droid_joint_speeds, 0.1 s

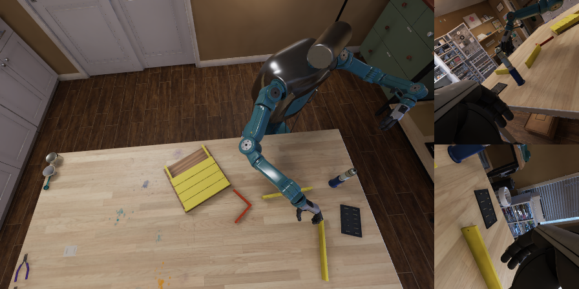R joints 69 57 -33 73 77 -60 -59, 676 -461 152, 44 -28 -85, 63 77 6, 45, tips 14 17 124, 21 77 125, 4 77 125. L joints 54 48 -20 93 100 -82 -39, 538 251 141, -2 -31 -95, -40 87 -28, 36, tips 15 -21 125, 21 -72 125, 4 -72 126. Torso joints 190. Base. Camera 573 -819 1157, -41 20 -89, 55 84 -6

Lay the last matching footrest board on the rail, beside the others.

[0.01, -0.02, -0.01, -0.03, -0.01, 0.00, -0.01, 0.53, 0.000, 0.000, 0.000, 0.000, 0.000, 0.000, 0.000, 0.000, 0.000, 0.01, -0.01, -0.01, -0.03, 0.00, -0.01, -0.02, 0.63, 0.000, 0.000, 0.000, 0.000, 0.000, 0.000, 0.000, 0.000, 0.000, 0.000, 0.036, 0.040, 0.00]
